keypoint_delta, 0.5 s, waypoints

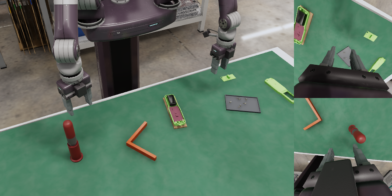R -222 700 686, 1 100 1, -74 2 -67, 63. L 315 765 980, 0 100 0, 81 0 58, 47. Base. Camera 1682, 1 69 72, 100 -1 0

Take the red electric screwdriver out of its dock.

R467502437499501498496500502 L500500500 B500500500
